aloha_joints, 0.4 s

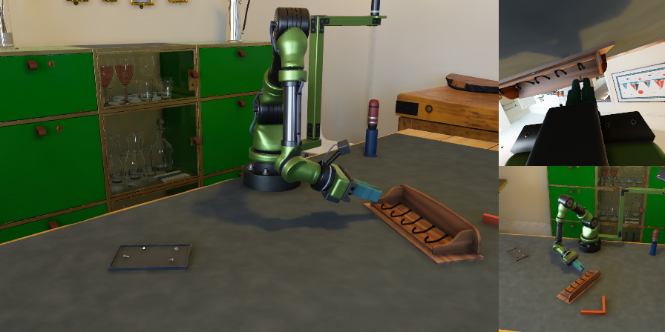R joints 35 39 -3 131 56 85 -7, 342 -6 58, 48 80 -37, -82 55 12, 6. Camera 920 -933 443, -71 65 -29, 68 74 0
[0.603, 0.684, -0.049, 2.286, 0.984, 1.482, -0.116, 0.07]

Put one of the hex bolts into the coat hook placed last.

[0.606, 0.781, 0.041, 2.258, 1.043, 1.500, -0.323, 0.04]
